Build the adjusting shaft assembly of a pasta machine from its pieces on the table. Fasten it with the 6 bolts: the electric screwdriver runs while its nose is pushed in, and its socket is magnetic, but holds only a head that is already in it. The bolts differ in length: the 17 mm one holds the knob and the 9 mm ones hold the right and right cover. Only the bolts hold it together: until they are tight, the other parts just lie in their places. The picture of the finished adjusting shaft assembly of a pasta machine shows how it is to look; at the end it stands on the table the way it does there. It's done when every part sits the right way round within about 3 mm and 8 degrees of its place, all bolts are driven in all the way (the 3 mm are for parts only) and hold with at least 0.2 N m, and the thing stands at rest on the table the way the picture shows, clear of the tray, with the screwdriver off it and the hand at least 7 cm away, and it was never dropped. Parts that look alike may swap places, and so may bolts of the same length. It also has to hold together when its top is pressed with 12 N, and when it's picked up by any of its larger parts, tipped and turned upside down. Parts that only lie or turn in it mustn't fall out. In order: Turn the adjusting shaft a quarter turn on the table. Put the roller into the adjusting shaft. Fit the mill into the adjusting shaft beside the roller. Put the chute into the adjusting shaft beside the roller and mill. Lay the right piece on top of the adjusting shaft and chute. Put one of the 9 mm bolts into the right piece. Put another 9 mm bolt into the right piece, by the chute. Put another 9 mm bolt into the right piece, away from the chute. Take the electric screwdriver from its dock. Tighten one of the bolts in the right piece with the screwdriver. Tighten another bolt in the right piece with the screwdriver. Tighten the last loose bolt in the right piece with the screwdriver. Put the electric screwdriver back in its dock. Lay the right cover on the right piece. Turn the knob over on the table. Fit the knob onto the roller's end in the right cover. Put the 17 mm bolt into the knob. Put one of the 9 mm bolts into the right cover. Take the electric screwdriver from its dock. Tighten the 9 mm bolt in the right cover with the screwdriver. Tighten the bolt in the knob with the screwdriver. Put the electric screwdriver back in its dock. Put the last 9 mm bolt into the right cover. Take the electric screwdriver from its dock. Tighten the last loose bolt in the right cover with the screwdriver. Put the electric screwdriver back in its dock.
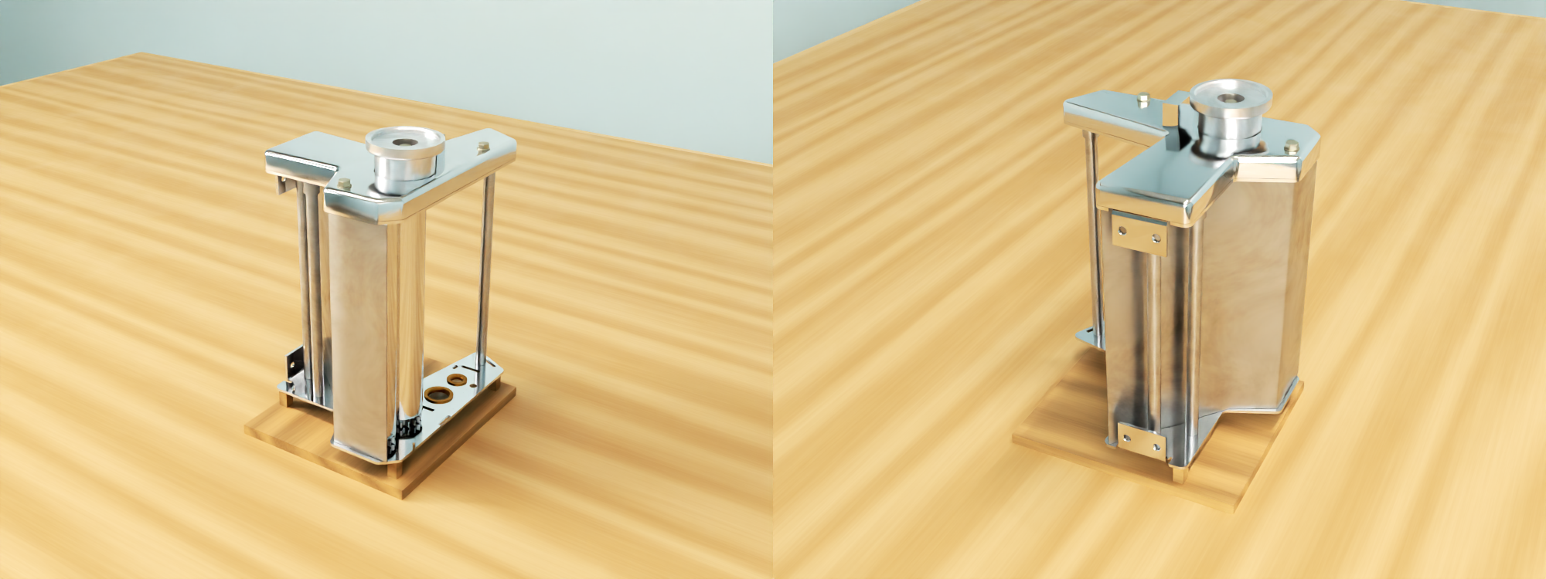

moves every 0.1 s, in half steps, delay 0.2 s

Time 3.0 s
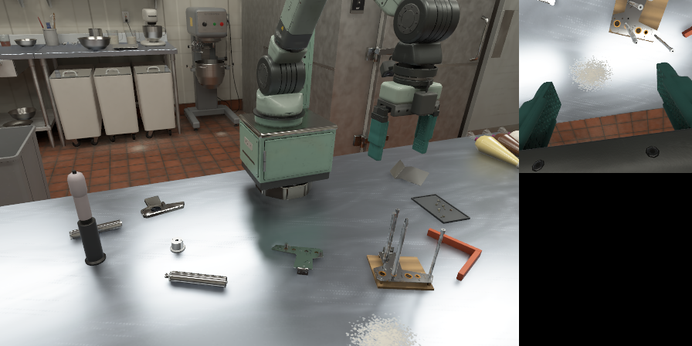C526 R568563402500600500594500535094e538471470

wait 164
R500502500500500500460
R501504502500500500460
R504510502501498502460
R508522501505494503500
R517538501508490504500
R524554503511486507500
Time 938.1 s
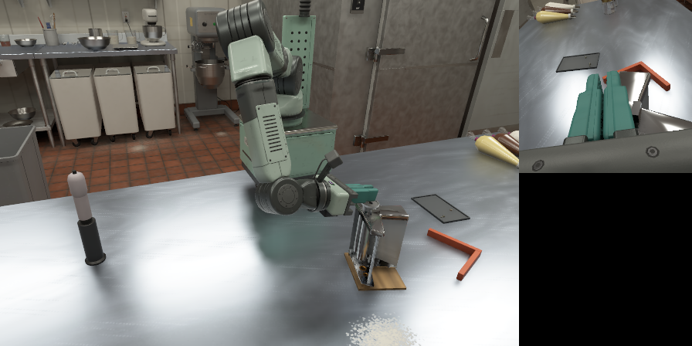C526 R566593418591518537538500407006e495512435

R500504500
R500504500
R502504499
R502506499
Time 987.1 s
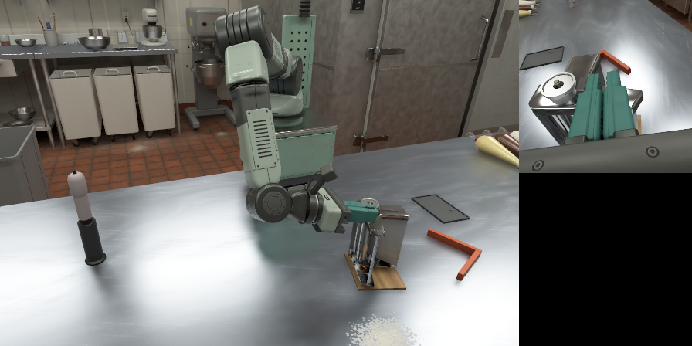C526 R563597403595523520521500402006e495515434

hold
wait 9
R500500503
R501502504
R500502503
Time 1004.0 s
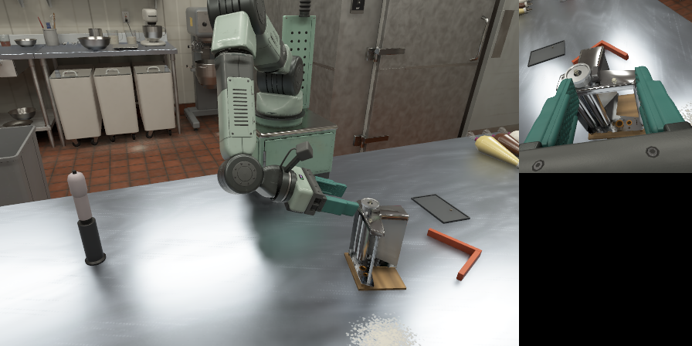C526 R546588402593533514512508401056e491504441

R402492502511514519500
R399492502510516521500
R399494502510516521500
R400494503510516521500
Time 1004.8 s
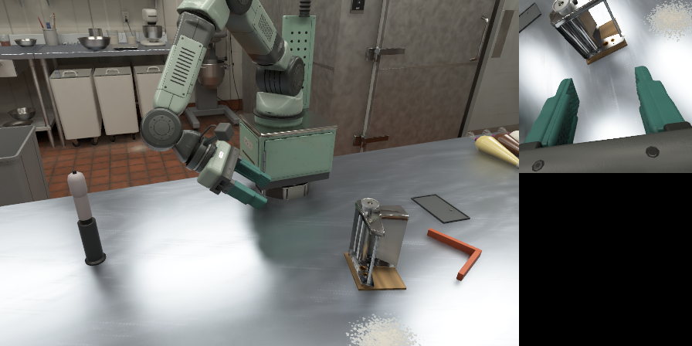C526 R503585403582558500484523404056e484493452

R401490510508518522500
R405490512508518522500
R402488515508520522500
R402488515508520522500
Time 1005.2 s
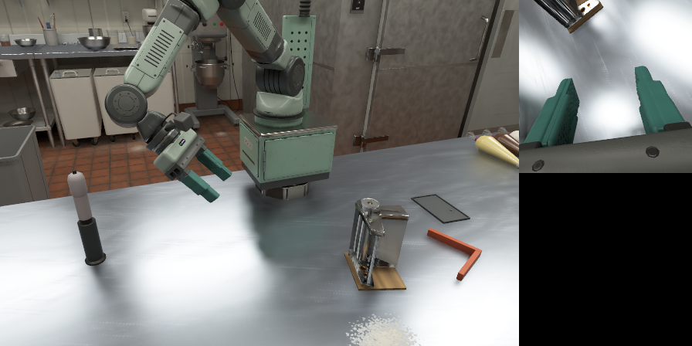C526 R482583405571570494467525409056e481490456

R399490514508520522500
R401490513507520523500
R401490516507522523500
R399488517507522523500
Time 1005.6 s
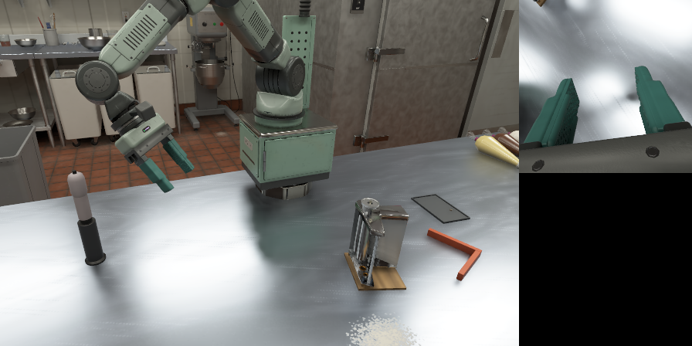C526 R460581409557581489450524417056e479488459

R400488522508522525500
R399488526508522525500
R396488528508522525500
R399492526507522523500
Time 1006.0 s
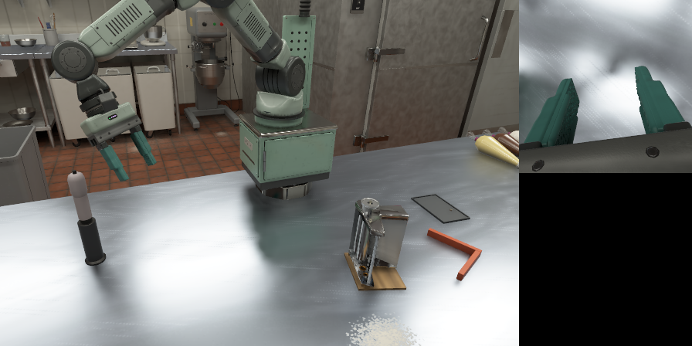C526 R438578413539591485433518428056e476488461

R399494526505522525500
R404500526507520523500
R414506523507520520500
R430510520506516519500
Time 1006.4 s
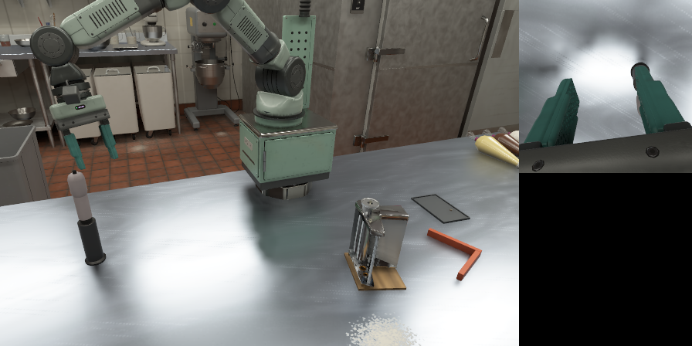C526 R416576419521597485420508440056e472490462

R450508516503512513500
R471506509502506509500
R487504503501504504500
hold
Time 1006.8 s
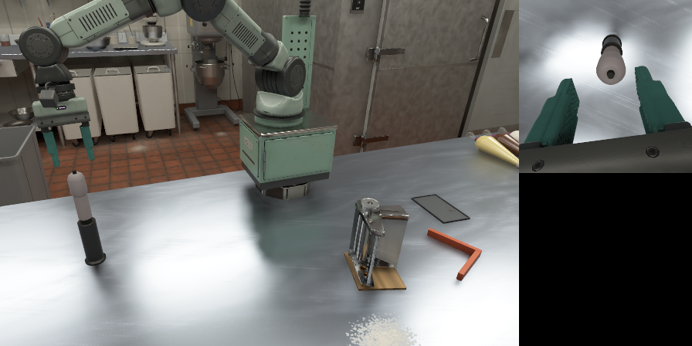C526 R403578423508599487414501450056e469494461

hold
R500500500
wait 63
R500508500
R502516499
R503526497
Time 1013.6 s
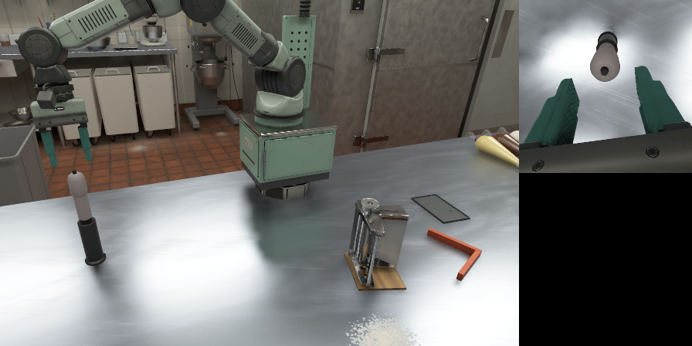C526 R402579423507599487413500450056e468494461

R503534495503500500500
R503542495
R502544493
R502544493
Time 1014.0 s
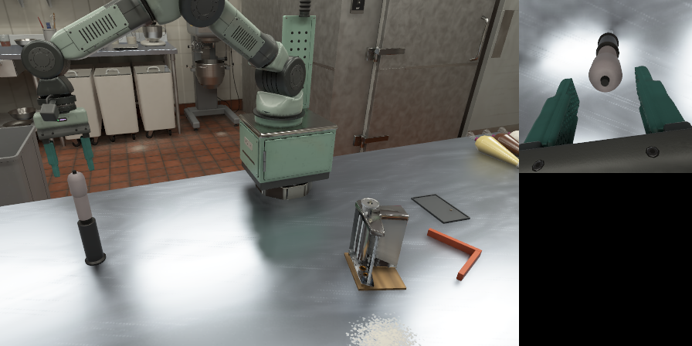C526 R402585422507599489413500450056e468497460

R503540495
R502534496
R502528496
R500522497
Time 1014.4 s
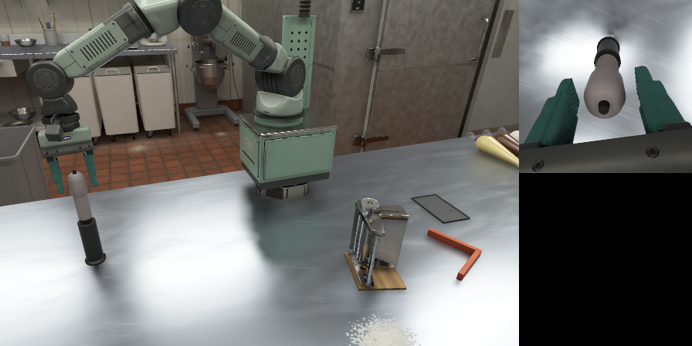C526 R403594421507599489413500450056e466501457

R502516499
R500508500
R500504500
hold
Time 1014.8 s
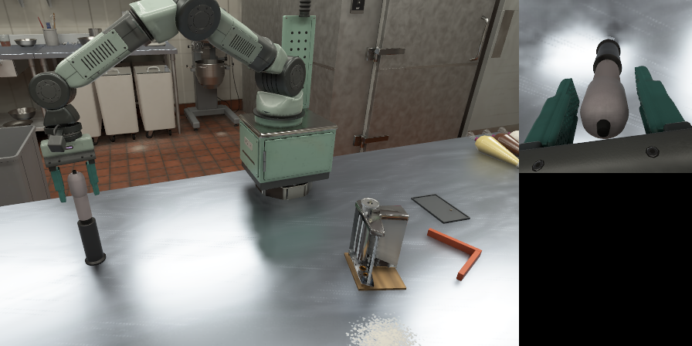C526 R403599420507599489413500450056e466503456

hold
R500500500500500500460
R500500500500500500460
R500500500500500500460
R500500500500500500460
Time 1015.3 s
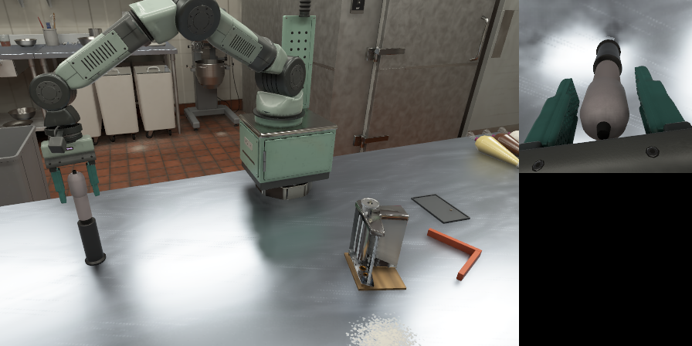C526 R403599420507599489413500450056e465503456

R500500500500500500490
R500500500500500500490
R500500500500500500490
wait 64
R500498500
hold
R502494499
R500488500
R500476500
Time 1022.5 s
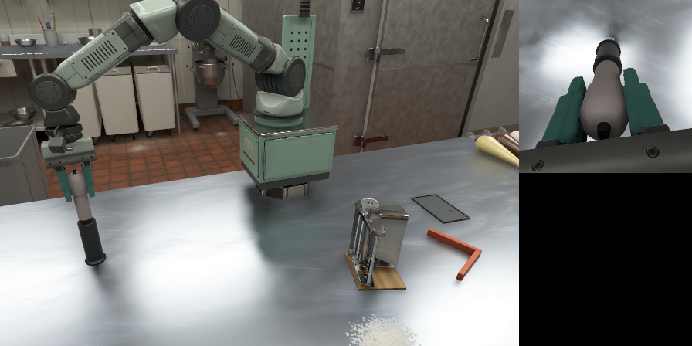C526 R403599420507599489413500450035e465503456

R500460500
R500446500
R500434500
R502422499
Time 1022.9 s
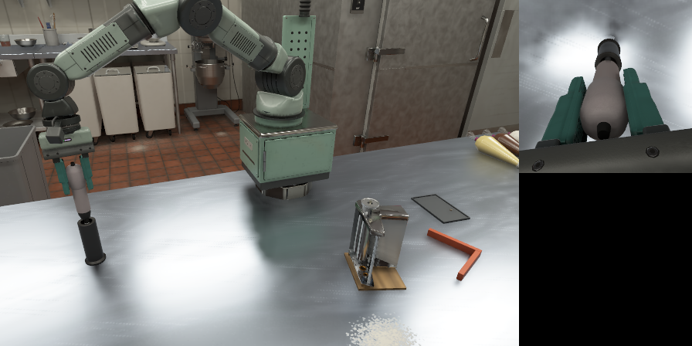C526 R403593420507599489413500450035e467501457

R504418499500498500500
R510418497500496500500
R526430491502490499500
R544442484503484497500
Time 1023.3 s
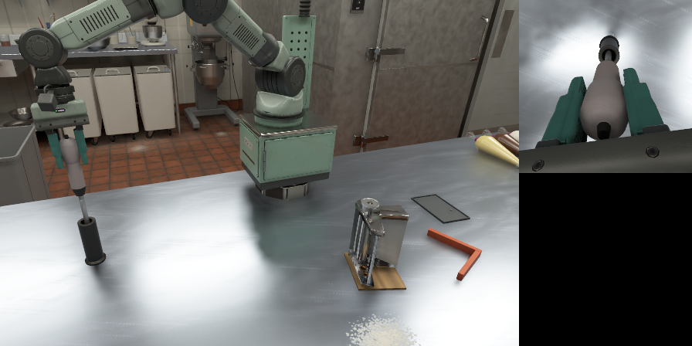C526 R404576420507599489414500450035e470495460

R566462476503478495500
R585472470503472495500
R592482472502470496500
R595482472502470496500
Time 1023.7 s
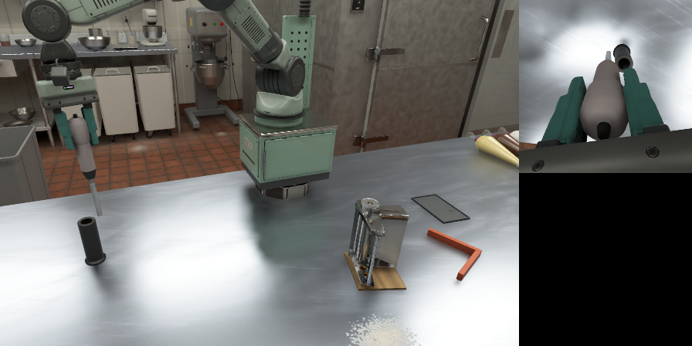C526 R415566416510599492421503438035e476489461

R597482473503468495500
R597482475505468496500
R598484477503468497500
R598486477502468496500
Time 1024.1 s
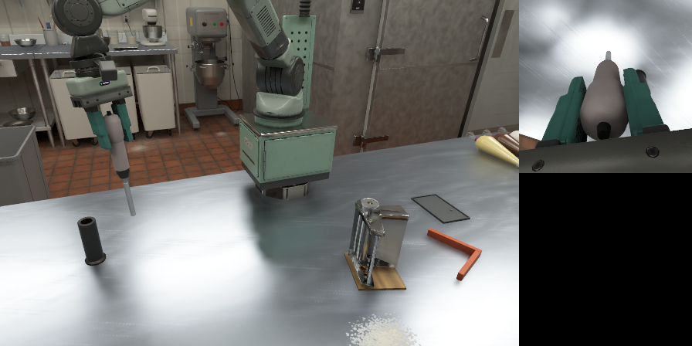C526 R436562410515599497438507422035e487482461

R600484478502468496500
R598484483502468496500
R599484481500468497500
R598486483500468497500
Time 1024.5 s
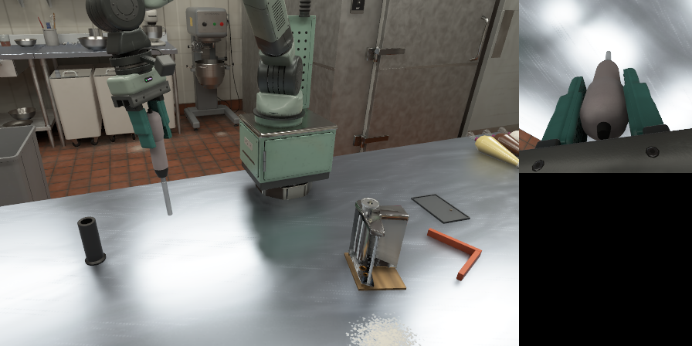C526 R457559405517599502458509410035e497477462

R596486484500468497500
R596488487502468499500
R594490491500468500500
R594490494499470498500
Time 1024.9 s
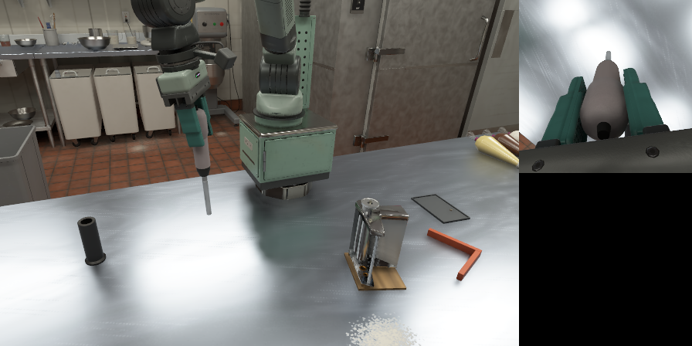C526 R478557402517598507482510402035e506473465

R598488495499468498500
R598488495499468498500
R601488496497470500500
R602488497497470500500
